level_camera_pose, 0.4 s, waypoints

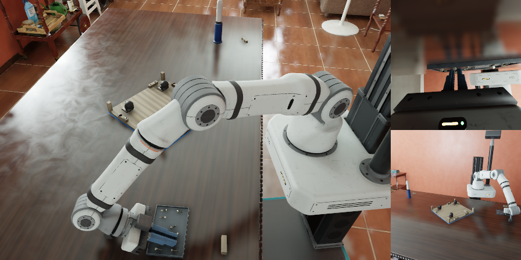R -61 759 391, 86 50 -5, 6 0 100, 7. Base. Camera 776, 0 68 73, 100 0 0
R485690348586550495506500600007 B500500500

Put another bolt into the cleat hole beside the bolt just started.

R485689348586551495506500600004
